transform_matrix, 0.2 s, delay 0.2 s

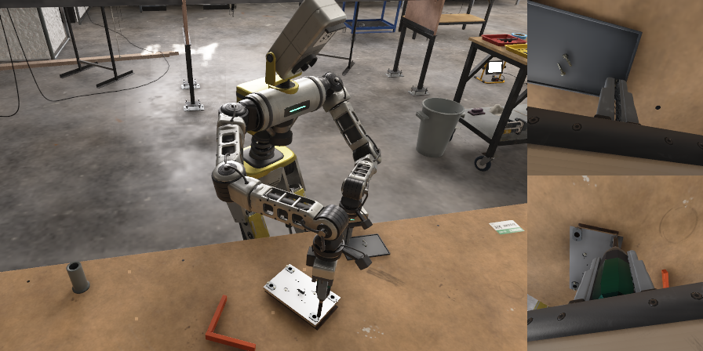R 571 -346 162, 3 2 -100, 53 -85 0, 35. L 415 -46 21, 3 -2 -100, -48 -88 0, 4. Base. Camera 944 -883 925, -62 55 -57, 65 76 2
right matrix: 0.849 0.528 0.026 0.571 0.528 -0.849 0.017 -0.346 0.031 -0.001 -1.000 0.162; gripper: 0.035
left matrix: 0.875 -0.484 0.029 0.415 -0.484 -0.875 -0.019 -0.046 0.035 0.003 -0.999 0.021; gripper: 0.004
base: 0.000 0.000 0.000

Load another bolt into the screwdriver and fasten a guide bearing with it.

right matrix: 0.849 0.528 0.025 0.570 0.527 -0.849 0.018 -0.347 0.031 -0.002 -1.000 0.163; gripper: 0.025
left matrix: 0.875 -0.483 0.028 0.421 -0.483 -0.876 -0.017 -0.034 0.033 0.001 -0.999 0.018; gripper: 0.007
